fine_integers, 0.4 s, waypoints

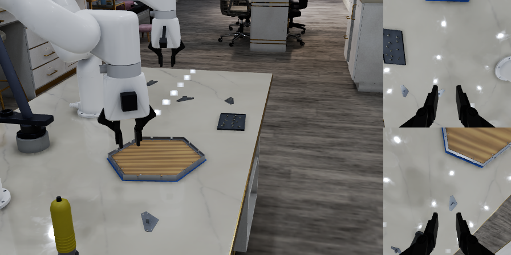R 449 -276 201, -1 0 -100, 87 50 -1, 32. L 360 349 219, -1 0 -100, -98 -18 0, 32. Camera 814 -1153 620, -22 89 -39, 97 23 -2
44860,-27550,20066,-15650,-27151,79,3241,36025,34875,21920,24099,-20110,-65,3245

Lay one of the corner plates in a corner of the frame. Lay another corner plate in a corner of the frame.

48454,-32359,12609,-20704,-23619,-45,3241,35852,43087,16552,29386,-11097,-77,3245
